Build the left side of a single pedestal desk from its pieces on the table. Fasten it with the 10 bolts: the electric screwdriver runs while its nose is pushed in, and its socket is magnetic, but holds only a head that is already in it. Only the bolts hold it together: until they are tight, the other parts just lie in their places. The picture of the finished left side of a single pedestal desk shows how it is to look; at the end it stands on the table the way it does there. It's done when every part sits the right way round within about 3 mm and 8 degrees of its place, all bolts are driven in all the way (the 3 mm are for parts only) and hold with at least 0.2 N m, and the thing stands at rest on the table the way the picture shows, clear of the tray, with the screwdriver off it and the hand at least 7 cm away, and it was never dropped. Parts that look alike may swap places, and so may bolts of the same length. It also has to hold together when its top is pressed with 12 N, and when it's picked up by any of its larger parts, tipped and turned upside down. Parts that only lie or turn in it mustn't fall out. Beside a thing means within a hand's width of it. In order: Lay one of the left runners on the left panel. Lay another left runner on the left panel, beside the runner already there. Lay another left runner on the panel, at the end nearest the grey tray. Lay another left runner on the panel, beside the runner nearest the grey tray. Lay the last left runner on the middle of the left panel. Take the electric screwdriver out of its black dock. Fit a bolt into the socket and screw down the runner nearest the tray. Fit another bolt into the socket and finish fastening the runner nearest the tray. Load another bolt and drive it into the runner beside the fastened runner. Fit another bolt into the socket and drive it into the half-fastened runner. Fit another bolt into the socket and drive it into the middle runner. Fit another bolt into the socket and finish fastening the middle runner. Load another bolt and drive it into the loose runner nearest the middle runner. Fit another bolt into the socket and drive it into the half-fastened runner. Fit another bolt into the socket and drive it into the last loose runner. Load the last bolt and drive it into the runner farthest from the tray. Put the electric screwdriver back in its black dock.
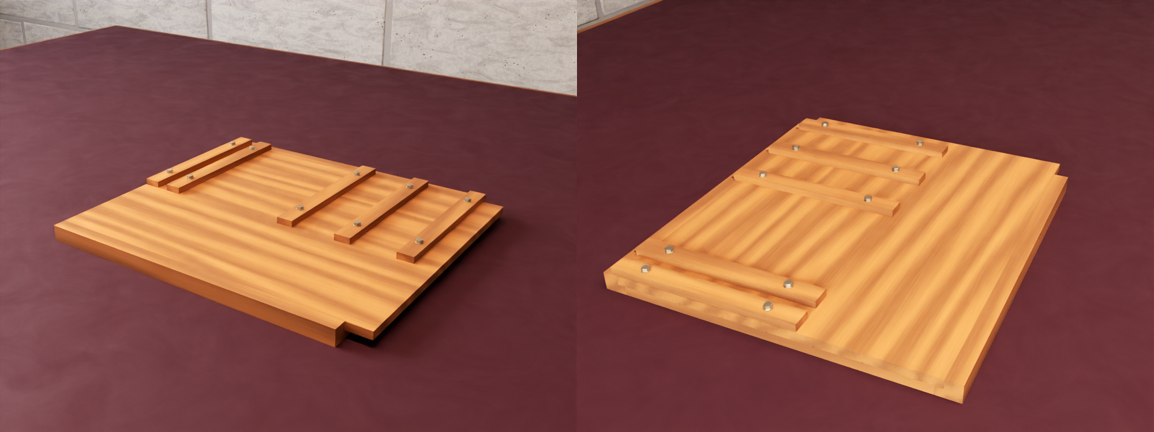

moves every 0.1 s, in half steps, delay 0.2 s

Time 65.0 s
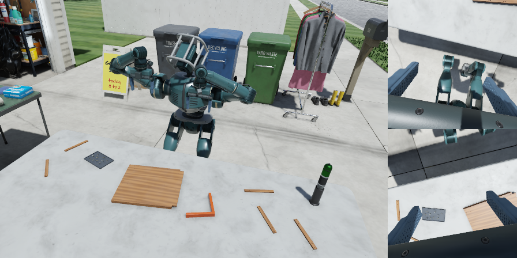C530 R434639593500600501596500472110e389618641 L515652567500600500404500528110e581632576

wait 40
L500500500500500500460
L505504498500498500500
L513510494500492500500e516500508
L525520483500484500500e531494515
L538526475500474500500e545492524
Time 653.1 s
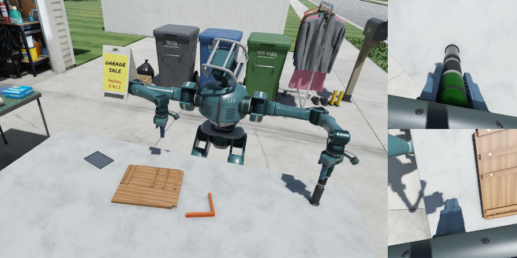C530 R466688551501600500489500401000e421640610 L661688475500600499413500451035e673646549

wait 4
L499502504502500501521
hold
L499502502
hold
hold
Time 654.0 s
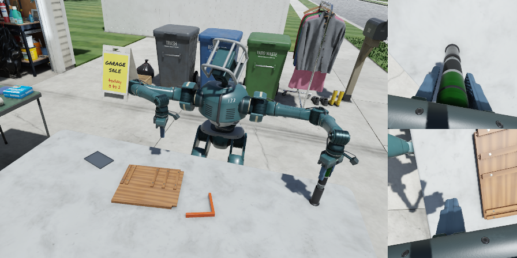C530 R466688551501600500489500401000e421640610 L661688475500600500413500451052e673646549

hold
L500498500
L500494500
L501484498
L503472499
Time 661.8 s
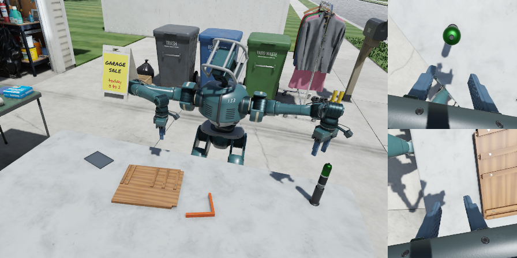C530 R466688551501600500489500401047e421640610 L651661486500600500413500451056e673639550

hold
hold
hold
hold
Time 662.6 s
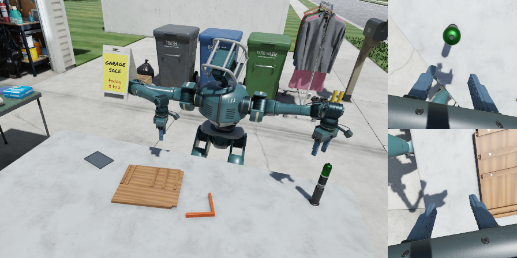C530 R466688551501600500489500401056e421640610 L651661486500600500413500451056e673639550

hold
hold
hold
hold
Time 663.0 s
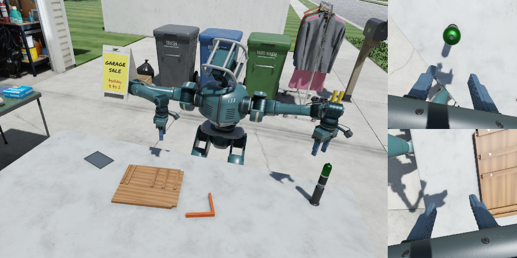C530 R466688551501600500489500401056e421640610 L651661486500600500413500451056e673639550

done
